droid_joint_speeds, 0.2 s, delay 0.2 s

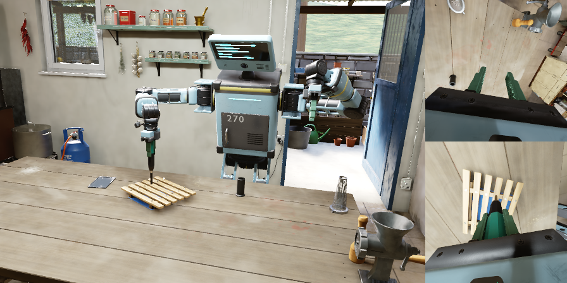R joints 106 73 -93 109 -93 85 129, 433 -409 199, 0 0 -100, -100 7 0, 29. L joints 108 63 -53 117 -94 107 140, 457 330 441, 42 0 -91, 91 0 42, 44. Torso joints 465. Base. Camera 1877 245 691, -94 -22 -26, -24 97 3

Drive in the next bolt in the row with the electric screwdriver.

[0.05, 0.11, 0.06, 0.26, 0.05, 0.11, 0.15, 1.00, 0.00, -0.02, -0.01, -0.01, -0.01, 0.00, 0.00, 0.60, 0.000, 0.000, 0.000, 0.00]
